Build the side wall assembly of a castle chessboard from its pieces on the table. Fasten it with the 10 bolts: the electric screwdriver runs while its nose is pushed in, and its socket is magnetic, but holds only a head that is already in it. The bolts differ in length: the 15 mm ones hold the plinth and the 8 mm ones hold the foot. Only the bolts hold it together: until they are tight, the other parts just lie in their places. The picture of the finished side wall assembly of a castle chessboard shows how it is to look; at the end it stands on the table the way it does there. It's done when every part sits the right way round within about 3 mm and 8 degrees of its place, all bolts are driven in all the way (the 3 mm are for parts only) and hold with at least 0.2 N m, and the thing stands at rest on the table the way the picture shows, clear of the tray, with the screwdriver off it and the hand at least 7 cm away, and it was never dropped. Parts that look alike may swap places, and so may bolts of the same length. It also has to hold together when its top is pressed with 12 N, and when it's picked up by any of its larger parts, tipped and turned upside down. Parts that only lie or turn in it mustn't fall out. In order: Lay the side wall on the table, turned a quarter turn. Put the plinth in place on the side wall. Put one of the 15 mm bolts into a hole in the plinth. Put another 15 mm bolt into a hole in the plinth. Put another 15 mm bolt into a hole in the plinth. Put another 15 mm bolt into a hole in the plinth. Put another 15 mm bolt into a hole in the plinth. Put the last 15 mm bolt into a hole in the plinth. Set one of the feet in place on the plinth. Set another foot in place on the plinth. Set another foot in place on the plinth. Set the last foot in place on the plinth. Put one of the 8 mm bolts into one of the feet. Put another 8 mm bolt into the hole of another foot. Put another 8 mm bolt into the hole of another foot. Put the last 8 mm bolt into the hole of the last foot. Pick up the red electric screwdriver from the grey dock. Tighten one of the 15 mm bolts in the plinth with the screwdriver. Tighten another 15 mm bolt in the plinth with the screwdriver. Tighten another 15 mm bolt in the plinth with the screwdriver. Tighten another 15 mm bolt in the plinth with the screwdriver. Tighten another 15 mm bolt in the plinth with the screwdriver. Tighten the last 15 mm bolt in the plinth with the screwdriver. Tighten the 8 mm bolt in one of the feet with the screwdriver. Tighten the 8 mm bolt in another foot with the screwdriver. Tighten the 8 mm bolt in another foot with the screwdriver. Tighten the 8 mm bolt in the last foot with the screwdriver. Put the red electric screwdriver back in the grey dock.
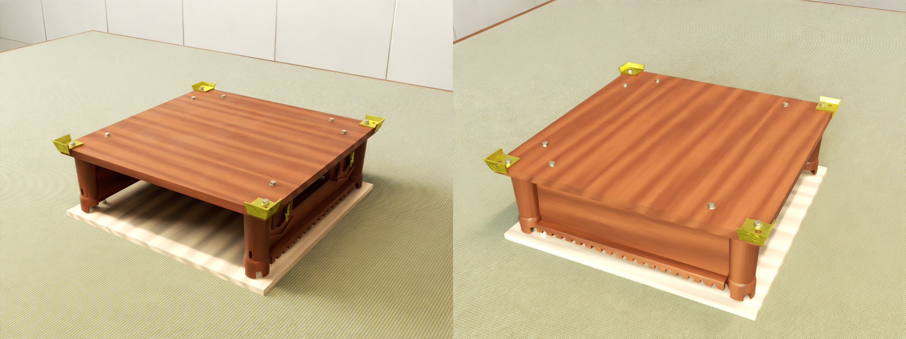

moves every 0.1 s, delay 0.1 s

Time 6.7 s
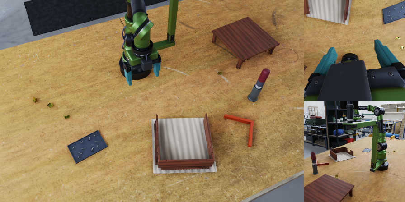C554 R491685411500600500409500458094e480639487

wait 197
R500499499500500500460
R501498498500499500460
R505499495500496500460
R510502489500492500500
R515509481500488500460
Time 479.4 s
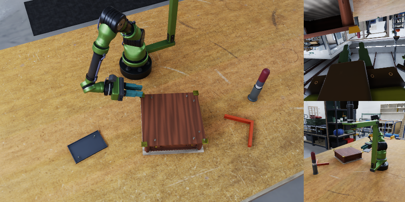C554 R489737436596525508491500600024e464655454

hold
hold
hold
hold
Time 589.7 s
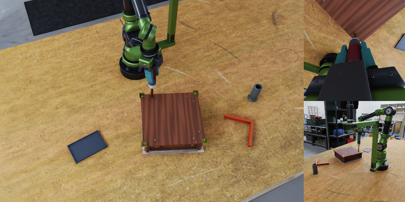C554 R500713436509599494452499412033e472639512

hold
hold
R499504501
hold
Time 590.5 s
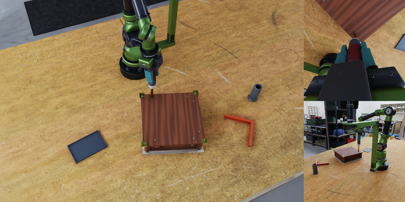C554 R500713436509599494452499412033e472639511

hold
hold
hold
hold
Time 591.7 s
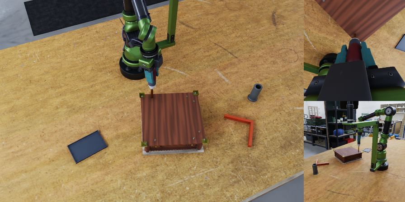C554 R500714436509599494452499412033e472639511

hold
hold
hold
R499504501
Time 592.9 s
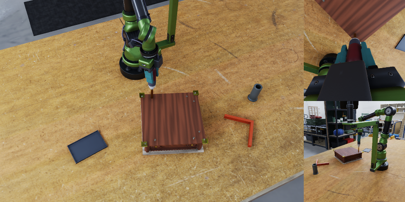C554 R500714436509599494452499412033e472639511

hold
hold
hold
hold
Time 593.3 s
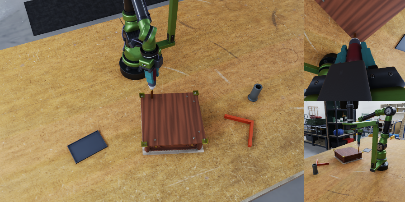C554 R501714436509599494452499412033e472639511

R499504502
hold
hold
hold
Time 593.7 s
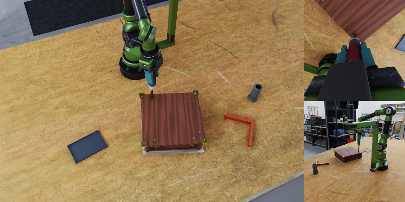C554 R500715436509599494453499412033e472639511

hold
hold
hold
hold
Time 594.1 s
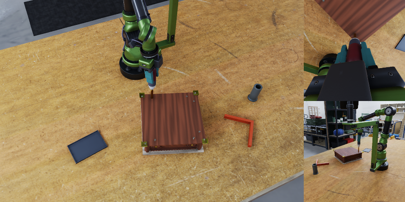C554 R500715436509599494453499412033e472639511

hold
hold
hold
hold
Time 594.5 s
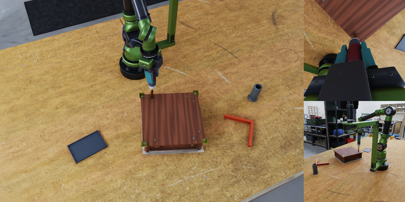C554 R500715436509599494453499412033e472639511

hold
hold
hold
hold
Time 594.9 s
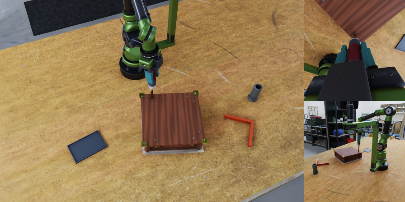C554 R500715436509599494453499412033e472639511

hold
hold
hold
hold
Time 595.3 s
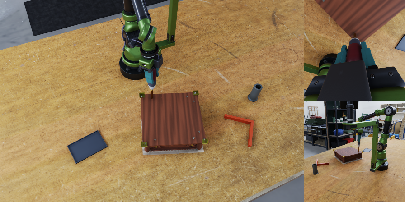C554 R500715436509599494452499412033e472639511

hold
hold
hold
hold
R500502500
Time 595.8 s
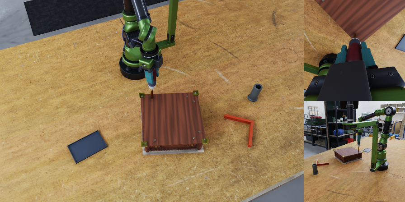C554 R500715436509599494452499412033e472639511

R501501498503500501500
R501501494506500501500
R501501490509500500500
R501502485512500500500
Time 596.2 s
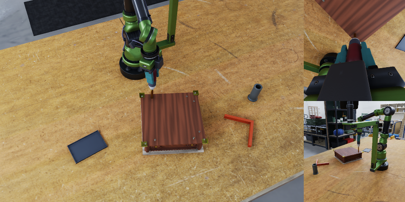C554 R501714434508600498453502412033e474638508

R501504482514500501500
R501505482515500501500
R500505483515500501500
R500506483514500501500
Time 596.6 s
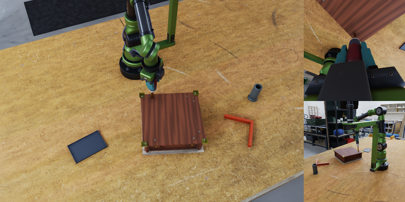C554 R501715427507598518453519414033e481639490

R500503485513501501500
R500498489509501500500
R501491492504501500500
R502486490500503500500
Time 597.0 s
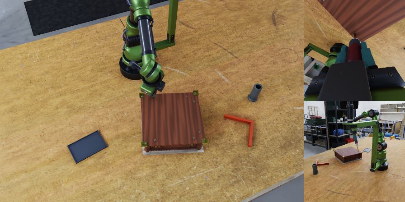C554 R502716421506593536452534419033e486643475

R503484483496506500500
R504483471491512501500
R504483460488517501500
R504485452486520502500e508506488
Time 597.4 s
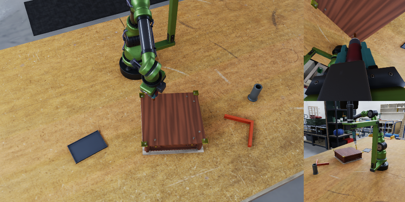C554 R503709413509595530444529423033e487644473

R503487448484522503500
R503490448484522505500
R502493451486521505500
R501498460489517504500
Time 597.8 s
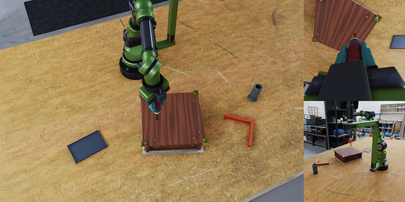C554 R505704392510599505421511440033e490647467

R501503472492512503500
R500507485495506503500
R500508494
R499507498499501500500
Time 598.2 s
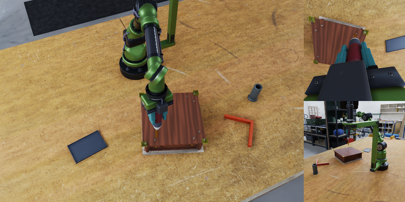C554 R505705380504600491411500455033e494650462

hold
R500501500
hold
hold
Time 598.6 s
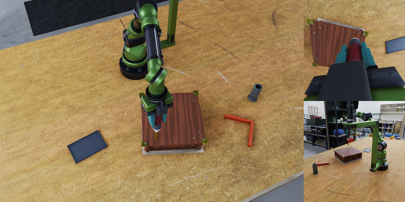C554 R505707379504599490410500455033e494650462

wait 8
R499500501
R499501501
R499503502
R498505504
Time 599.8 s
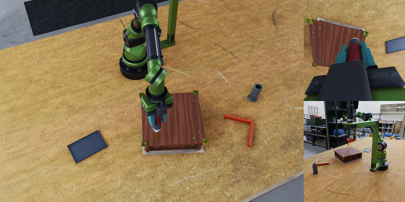C554 R505708379504599490411500455033e494650462

R498505504
R499504502
R500504501
R500503500
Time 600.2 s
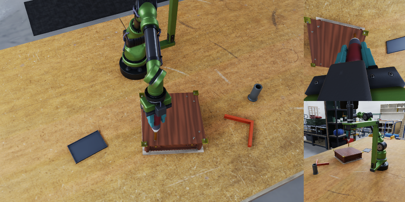C554 R504710380504599490411500455033e493649463

R500503500
R501502501
R501501501
R500502501
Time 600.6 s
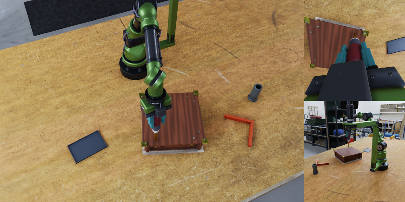C554 R504712381504599490411500455033e493649463

hold
R500503501
R500503501
R500503501
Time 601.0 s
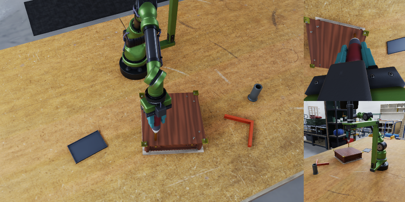C554 R504712381504599490411499455033e493649464

hold
hold
hold
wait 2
R500503501
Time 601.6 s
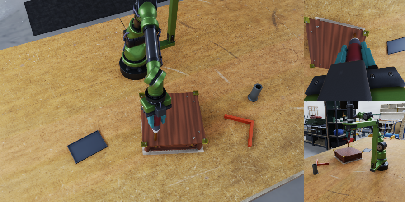C554 R504712381504599490411499455033e493649464

R499504501
R499504501
R499504501
hold
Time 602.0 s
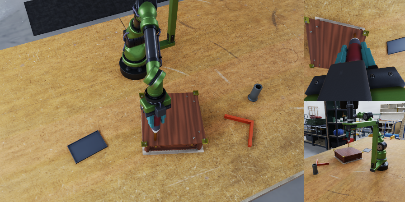C554 R504712381504599490411499455033e493649464

R500504501
R501505501
hold
hold
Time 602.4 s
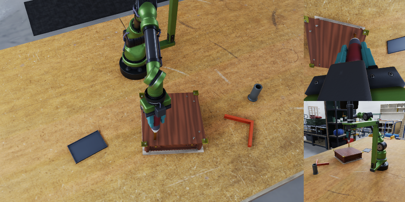C554 R504713381504599490411500455033e493649464

hold
R500504500
hold
R500504500
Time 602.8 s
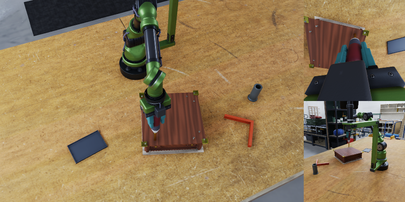C554 R504713381504599490411499455033e493649464

hold
R500505500
hold
hold
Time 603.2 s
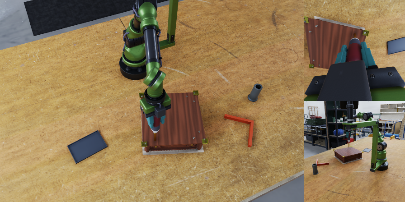C554 R504713381504599490411499455033e493649464

hold
hold
R500504501
R500505501
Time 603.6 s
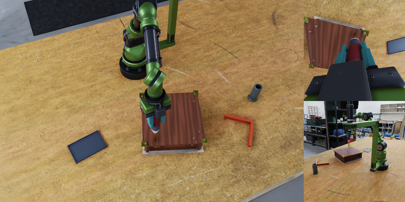C554 R504713381504599490411499455033e493649464

hold
hold
hold
hold
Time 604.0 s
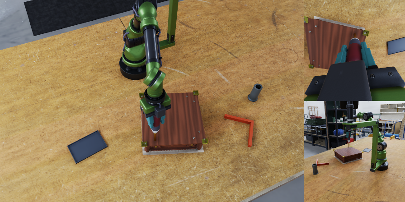C554 R504714381504599490411499455033e493649464

R500505500
hold
hold
hold
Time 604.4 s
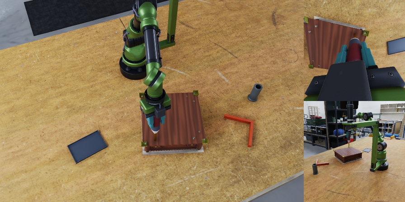C554 R504714381504599490411499455033e493649464

hold
hold
hold
R500505500
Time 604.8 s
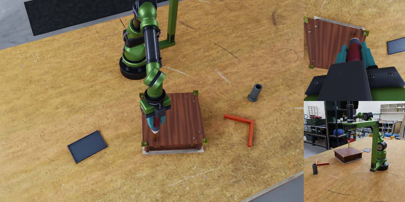C554 R504714381504599490411499455033e493649464

hold
hold
hold
hold
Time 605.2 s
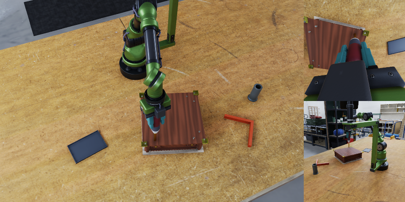C554 R504714381504599490411499455033e493649464

hold
hold
hold
hold
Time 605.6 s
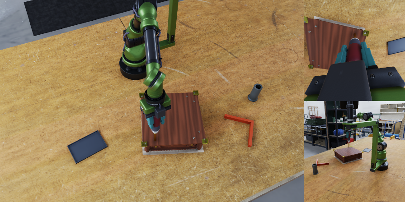C554 R504714381504599490411499455033e493649464

hold
hold
hold
hold
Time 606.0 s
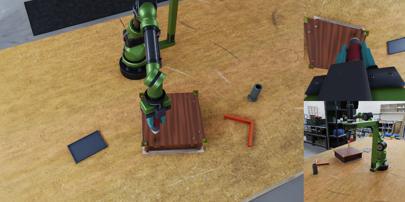C554 R504714381504599490411499455033e493649464

R500504500
hold
hold
R500504500
